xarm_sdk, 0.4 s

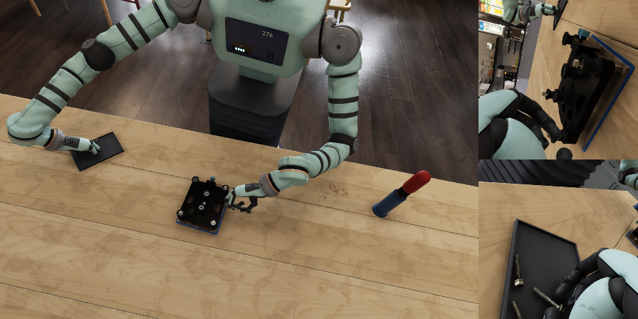R 502 -423 760, -11 -4 -99, -38 93 0, 5, tips 15 27 90, 15 51 92, 6 37 62. L 546 106 820, 51 -7 -86, -17 97 -18, 5, tips 14 -27 90, 15 -53 91, 5 -36 62. Base. Camera 846 158 1554, -53 -12 -84, -32 94 7
right.set_servo_cartesian([502.2, -422.9, 760.2, 179.8, -7.0, -157.9])
right.set_gripper_position(48)
right.move_thumb(14.6, 27.0, 90.3)
right.move_index(14.9, 51.5, 91.6)
right.move_middle(5.6, 36.7, 62.0)
left.set_servo_cartesian([546.5, 105.9, 819.6, -168.3, 28.8, -164.4])
left.set_gripper_position(52)
left.move_thumb(14.3, -27.0, 90.0)
left.move_index(14.8, -52.7, 91.4)
left.move_middle(5.5, -36.4, 62.3)
base.move(0.0, 0.0, 0.0)

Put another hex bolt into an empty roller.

right.set_servo_cartesian([502.1, -423.8, 758.3, 179.8, -7.1, -157.9])
right.set_gripper_position(0)
right.move_thumb(15.4, 32.5, 88.0)
right.move_index(16.0, 46.1, 89.5)
right.move_middle(5.6, 36.7, 58.1)
left.set_servo_cartesian([546.7, 105.7, 819.5, -168.3, 28.8, -164.4])
left.set_gripper_position(53)
left.move_thumb(14.3, -26.8, 90.0)
left.move_index(14.3, -52.7, 91.3)
left.move_middle(4.7, -36.4, 61.9)
base.move(0.0, -0.1, 0.0)
